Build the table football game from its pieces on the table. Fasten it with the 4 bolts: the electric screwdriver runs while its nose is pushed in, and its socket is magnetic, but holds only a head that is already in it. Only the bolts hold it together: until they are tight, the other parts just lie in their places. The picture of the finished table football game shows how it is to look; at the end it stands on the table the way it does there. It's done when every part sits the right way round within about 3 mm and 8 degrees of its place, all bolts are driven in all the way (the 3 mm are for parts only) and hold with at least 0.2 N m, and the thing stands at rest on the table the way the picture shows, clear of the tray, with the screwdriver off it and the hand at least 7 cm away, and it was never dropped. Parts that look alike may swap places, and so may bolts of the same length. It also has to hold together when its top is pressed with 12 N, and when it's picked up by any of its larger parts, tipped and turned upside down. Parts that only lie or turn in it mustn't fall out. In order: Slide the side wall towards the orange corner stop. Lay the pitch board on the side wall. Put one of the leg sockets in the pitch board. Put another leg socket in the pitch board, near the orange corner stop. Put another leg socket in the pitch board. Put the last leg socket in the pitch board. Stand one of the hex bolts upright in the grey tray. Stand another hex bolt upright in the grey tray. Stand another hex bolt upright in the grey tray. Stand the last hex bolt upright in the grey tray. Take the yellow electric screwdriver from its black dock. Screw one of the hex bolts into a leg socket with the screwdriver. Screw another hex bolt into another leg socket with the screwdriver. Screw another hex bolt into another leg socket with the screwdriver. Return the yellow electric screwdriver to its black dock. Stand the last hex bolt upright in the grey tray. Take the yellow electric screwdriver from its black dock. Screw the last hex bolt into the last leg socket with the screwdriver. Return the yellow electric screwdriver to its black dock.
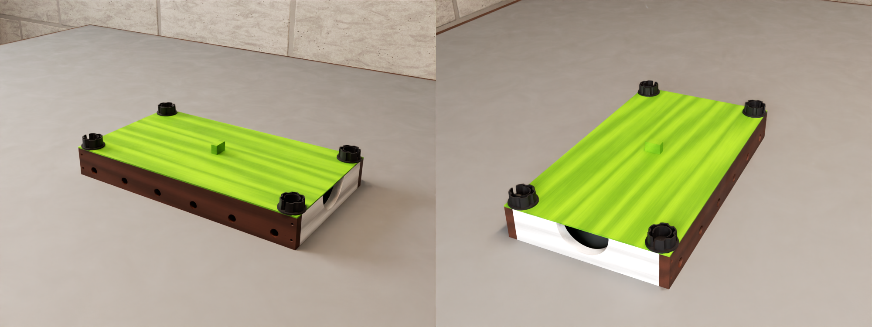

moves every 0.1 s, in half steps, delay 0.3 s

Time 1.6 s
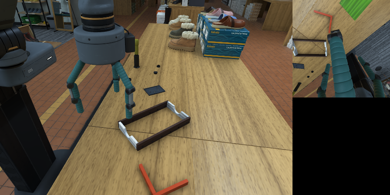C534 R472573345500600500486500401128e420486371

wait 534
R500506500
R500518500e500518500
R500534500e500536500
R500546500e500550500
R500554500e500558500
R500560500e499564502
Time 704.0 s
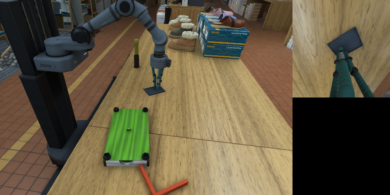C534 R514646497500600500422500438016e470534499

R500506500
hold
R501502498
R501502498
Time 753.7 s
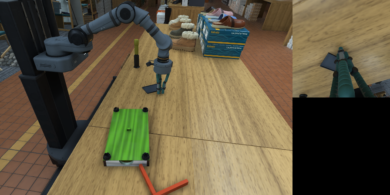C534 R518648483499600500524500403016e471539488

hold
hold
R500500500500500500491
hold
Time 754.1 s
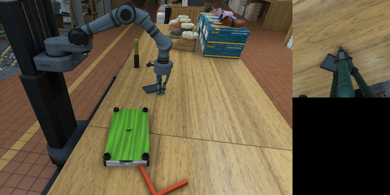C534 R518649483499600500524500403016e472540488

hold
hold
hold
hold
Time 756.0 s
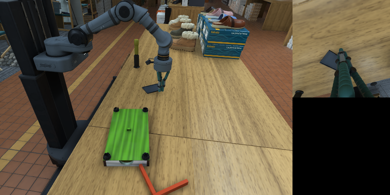C534 R518644483500600500535500406006e470537488

R501500504499462502500
R499500504499462502500
R499500504500462500500
R501500504500462500500
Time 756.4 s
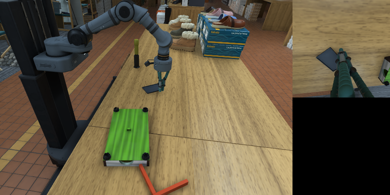C534 R518645484500600500560500420006e470537489

R501500504500464500500
R501500504502464501500
R501500504502462501500
R501500504500462500500
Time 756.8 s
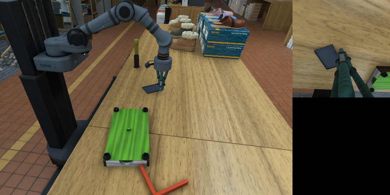C534 R518645485500600499580500441006e470537489

R501500503500462500500
R501500503500464500500
R499502504500464500500
R501508504500472500500
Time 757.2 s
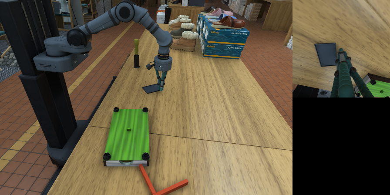C534 R518645486500600500594500465006e470538489

R501516503500482500500
R500520500500490500500
R500518500
R500512500
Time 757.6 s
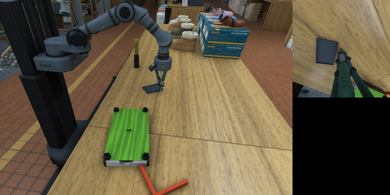C534 R519645486500600500600500490006e470538489

hold
hold
hold
hold
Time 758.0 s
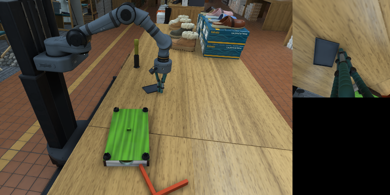C534 R519649486500600500600500495006e471540489

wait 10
R500500500500500500510
hold
hold
hold
R501500498504500501500
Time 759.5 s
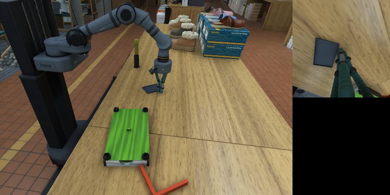C534 R519649486500600500600500494008e471540489

R499496496514500509500
R499492496527500515500
R501494498531500514500
R498498506526500512500
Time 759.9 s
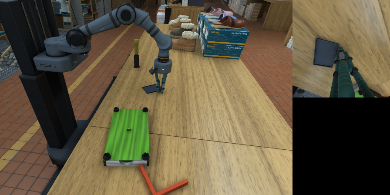C534 R519649486499600502600501495016e471541488

R497500510515500507500
R497500510
R498500508
R498500508
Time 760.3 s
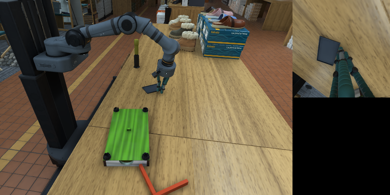C534 R518648486489597521599512496016e474550480

R498500508
R498500508
R496498505494500498500
R496498505491500495500
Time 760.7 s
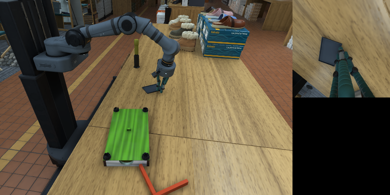C534 R518648488489597522599512496016e474550480

R498498508487500494500
R496498507487500494500
R495500509487498494500
R493500508487500494500
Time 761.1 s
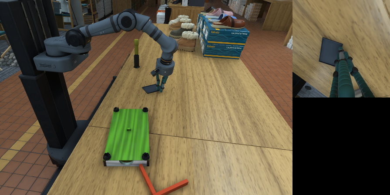C534 R517647489492598517599509495016e473547482

R495500509489500496500
R495500509489500496500
R495502509490500497500
R495502509492500498500
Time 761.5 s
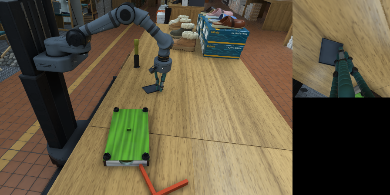C534 R517647490497600507600503494016e471540487

hold
R497504503
R497504503
R497504503
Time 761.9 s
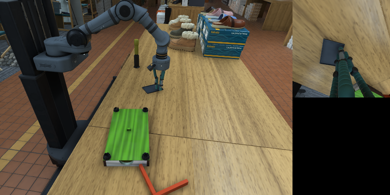C534 R516646491500600500600500494016e470537491

R497502503
hold
hold
hold
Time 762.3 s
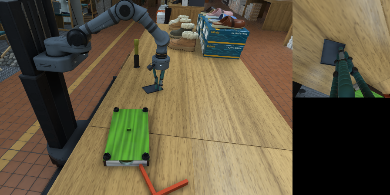C534 R516646492500600500600500494016e469536492

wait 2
R500500500
R498494499
R501490498
R501488498500500500526
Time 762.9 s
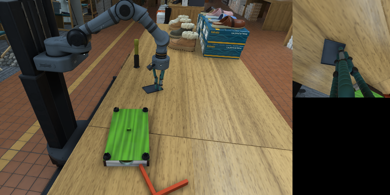C534 R516646492500600500600500494016e469536492

hold
R499498502
hold
hold
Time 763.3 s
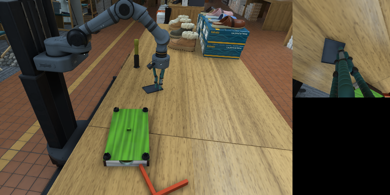C534 R516644492500600500600500494021e469535492

hold
hold
hold
hold
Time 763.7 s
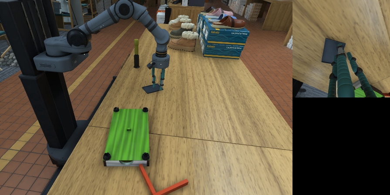C534 R516644492499600500600501494042e469535492

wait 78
R500496500
R500484500e500482500
R500468500e500466500
R500456500e500454500
R500456500e500454500
R502462501
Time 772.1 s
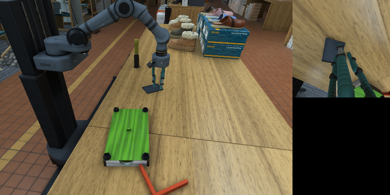C534 R516641492499600500600501494042e469534492

R500478500e500476500
hold
hold
hold
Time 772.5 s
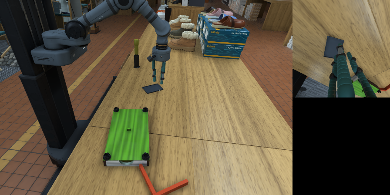C534 R516633492500600500600501494042e469525492

R503498499
hold
hold
R499498504500500500510
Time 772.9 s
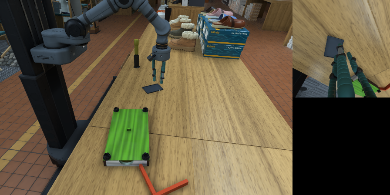C534 R516632492499600500600501494042e469523492

R496492511
R491482522500504500500
R481466542500508500500
R471452560500512500500
R465442573500514500500
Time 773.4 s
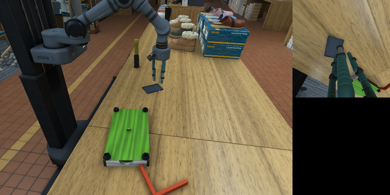C534 R515632493499600500600501494050e468523493

R463440577500514500500
R463438577499514502500
R463436577499516502500
R468436576499516502500
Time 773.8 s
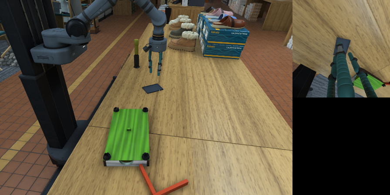C534 R510622505500600500599500486052e462514500

R468436576499514502500
R465436577499514502500
R462436580500516500500
R462438587502516501500
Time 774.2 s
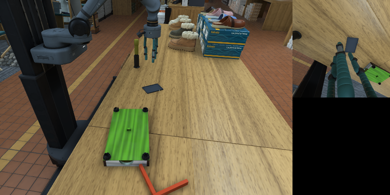C534 R502608521501600500597499475052e453505509

R462446589501516503500
R458464594499516502500
R453480596499518502500
R451492596500518500500
